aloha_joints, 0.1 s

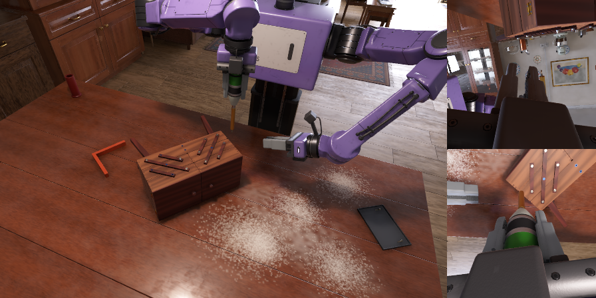R joints 107 23 98 96 -27 -129 107, 441 -26 373, 1 0 -100, 26 -96 0, 37. L joints 125 48 25 114 40 -53 42, 419 87 213, -9 -94 -33, 93 -20 32, 14. Torso joints 757. Base. Camera 1066 182 785, -68 -25 -69, -38 93 3
[2.175, 0.835, 0.430, 1.990, 0.691, -0.925, 0.739, 0.15, 1.872, 0.406, 1.717, 1.681, -0.463, -2.247, 1.871, 0.39, 0.757, 0.000, 0.000, 0.000]

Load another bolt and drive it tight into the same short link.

[2.300, 0.873, 0.291, 1.987, 0.476, -0.926, 0.566, 0.15, 1.854, 0.477, 1.713, 1.687, -0.476, -2.264, 1.814, 0.29, 0.757, 0.000, 0.000, 0.000]
